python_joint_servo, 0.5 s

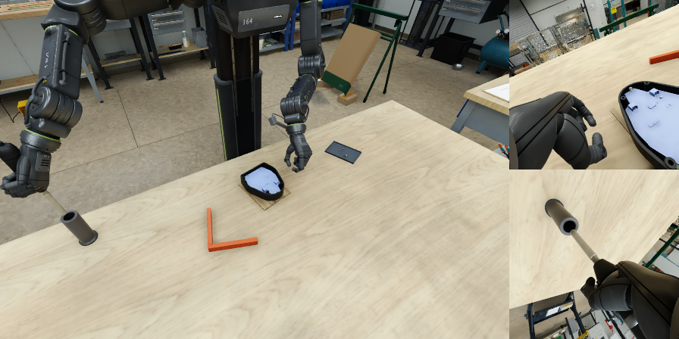R joints 39 88 -67 71 35 -35 -29, 401 -783 230, -7 -95 -30, 78 14 -61, 0, tips 32 55 85, 17 32 58, 5 30 57, -8 29 53, -19 32 46. L joints 19 -2 -51 79 -9 -58 68, 486 -109 44, 3 -34 -94, -100 -8 0, 5, tips 14 -27 91, 15 -51 92, 6 -37 62, -9 -34 56, -18 -33 50. Torso joints 802. Base. Camera 947 -495 617, -63 34 -70, 49 87 -1
right.servo_j([0.688, 1.538, -1.166, 1.244, 0.619, -0.611, -0.499])
right.gripper.move(0.000)
right.move_thumb(0.032, 0.055, 0.085)
right.move_index(0.017, 0.032, 0.058)
right.move_middle(0.005, 0.030, 0.057)
right.move_ring(-0.008, 0.029, 0.053)
right.move_little(-0.019, 0.032, 0.046)
left.servo_j([0.339, -0.030, -0.886, 1.384, -0.162, -1.007, 1.179])
left.gripper.move(0.005)
left.move_thumb(0.014, -0.027, 0.091)
left.move_index(0.015, -0.051, 0.092)
left.move_middle(0.006, -0.037, 0.062)
left.move_ring(-0.009, -0.034, 0.056)
left.move_little(-0.018, -0.033, 0.050)
torso.move(0.802)
base.move(0.000, 0.000, 0.000)

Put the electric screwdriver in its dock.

right.servo_j([0.679, 1.526, -1.170, 1.231, 0.608, -0.601, -0.479])
right.move_thumb(0.028, 0.062, 0.081)
right.move_index(0.017, 0.036, 0.042)
right.move_middle(0.005, 0.038, 0.046)
right.move_ring(-0.008, 0.036, 0.037)
right.move_little(-0.014, 0.031, 0.045)
left.move_thumb(0.015, -0.027, 0.090)
left.move_index(0.015, -0.051, 0.091)
left.move_ring(-0.009, -0.034, 0.055)
left.move_little(-0.018, -0.033, 0.049)
